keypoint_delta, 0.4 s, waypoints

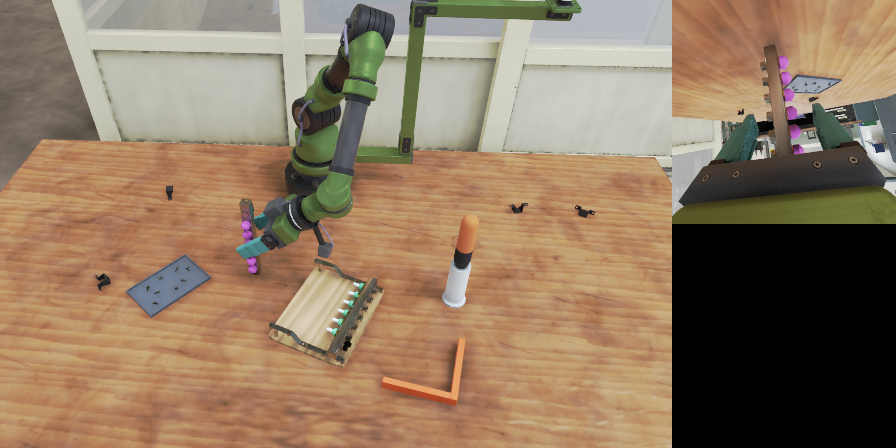R -172 772 804, -77 61 18, -23 0 -97, 76. Camera 884, 0 68 74, 100 0 0

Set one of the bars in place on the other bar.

R499510501
